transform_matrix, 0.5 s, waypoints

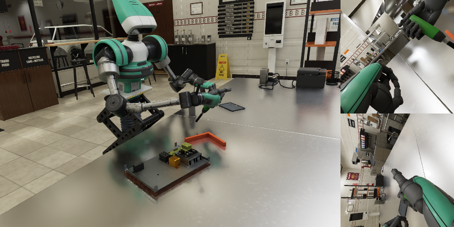R 604 -52 193, -16 97 20, 84 24 -49, 0, tips 66 95 80, 22 45 77, 5 43 76, -11 41 74, -29 45 75. L 532 71 95, 44 1 -90, -88 20 -43, 0, tips 18 -39 106, 20 -51 108, 6 -44 65, -10 -42 58, -21 -41 53. Base. Camera 1034 -1159 484, -51 80 -32, 85 52 -6
right matrix: 0.518 0.840 -0.160 0.604 -0.090 0.239 0.967 -0.052 0.850 -0.487 0.200 0.193; gripper: 0.000; thumb: 0.066 0.095 0.080; index: 0.022 0.045 0.077; middle: 0.005 0.043 0.076; ring: -0.011 0.041 0.074; little: -0.029 0.045 0.075
left matrix: -0.174 -0.879 0.445 0.532 -0.980 0.199 0.010 0.071 -0.097 -0.434 -0.896 0.095; gripper: 0.000; thumb: 0.018 -0.039 0.106; index: 0.020 -0.051 0.108; middle: 0.006 -0.044 0.065; ring: -0.010 -0.042 0.058; little: -0.021 -0.041 0.053
base: 0.000 0.000 0.000

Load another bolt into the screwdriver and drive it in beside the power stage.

right matrix: 0.536 0.826 -0.173 0.596 -0.076 0.251 0.965 -0.048 0.841 -0.504 0.198 0.184; thumb: 0.064 0.095 0.080; index: 0.022 0.046 0.074; middle: 0.005 0.045 0.073; ring: -0.011 0.041 0.072; little: -0.029 0.045 0.074
left matrix: -0.546 -0.607 0.578 0.516 -0.741 0.671 0.005 -0.008 -0.391 -0.426 -0.816 0.085; thumb: 0.018 -0.043 0.104; index: 0.020 -0.048 0.106
